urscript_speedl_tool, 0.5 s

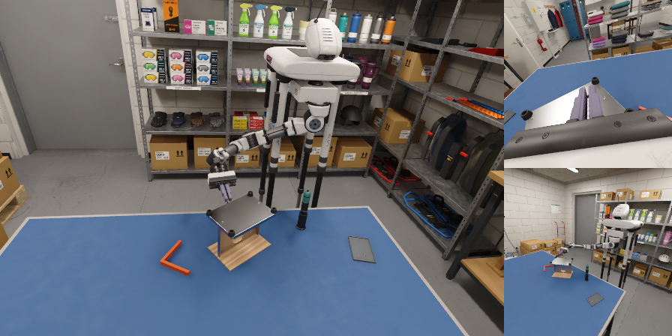R -51 674 923, 31 26 -91, -95 0 -33, 5. Base. Camera 1700, 3 50 87, 100 -7 0

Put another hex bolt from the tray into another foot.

speedl(in_tool([-0.050, 0.056, -0.020, -0.05, 0.40, 0.00]), a=5)
rq_move(255)
set_base([0.000, 0.000, 0.000])
